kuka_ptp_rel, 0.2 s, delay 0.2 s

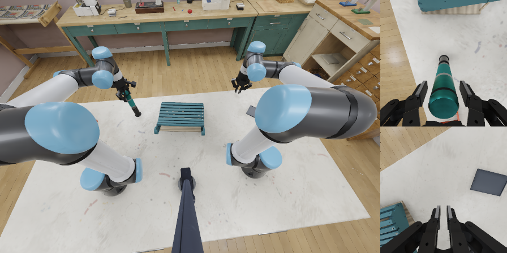R joints -15 -3 115 112 90 13, 518 -400 200, 1 0 -100, -46 -89 -1, 12. L joints -5 1 110 111 90 77, 543 329 207, 1 0 -100, -99 14 -1, 62. Camera -94 -7 847, 49 -6 -87, -11 -99 0

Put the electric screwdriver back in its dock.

L: PTP_REL {A1 0.00, A2 -0.84, A3 -1.97, A4 -2.80, A5 0.00, A6 0.00}
